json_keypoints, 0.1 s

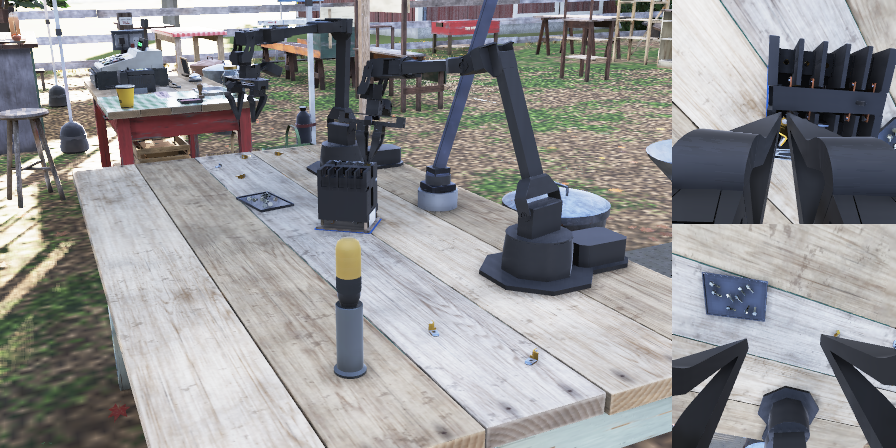R 387 -351 210, 4 0 -100, 35 -94 1, 66. L 215 43 155, 17 10 -98, 77 -63 7, 5. Camera 897 1484 525, -36 -88 -31, -92 39 -2
{"right": {"points": [382.9, -351.6, 329.8, 372.1, -310.9, 209.5, 402.5, -391.3, 210.3]}, "left": {"points": [194.3, 31.0, 273.0, 224.7, 35.4, 156.4, 205.3, 51.4, 154.6]}}

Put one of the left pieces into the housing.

{"right": {"points": [383.1, -351.7, 329.7, 372.4, -311.0, 209.3, 402.7, -391.5, 210.1]}, "left": {"points": [193.9, 31.7, 273.4, 224.0, 37.1, 156.7, 204.2, 53.2, 155.1]}}
